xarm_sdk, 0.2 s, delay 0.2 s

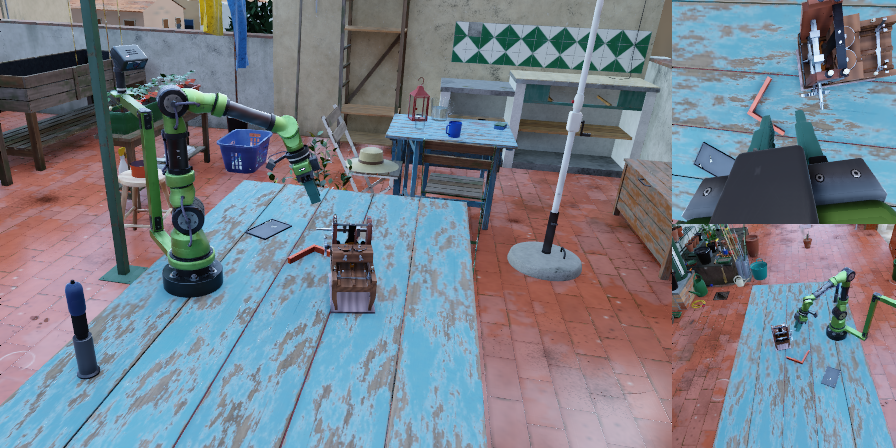R 346 -104 242, 33 -16 -93, -50 -86 -3, 30. Camera -461 -1364 811, 53 75 -40, 83 -56 4
arm.set_servo_cartesian([346.2, -103.8, 241.8, -178.2, -21.6, -30.8])
arm.set_gripper_position(271)

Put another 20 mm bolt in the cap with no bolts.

arm.set_servo_cartesian([366.4, -11.6, 230.5, -178.3, -16.5, -30.9])
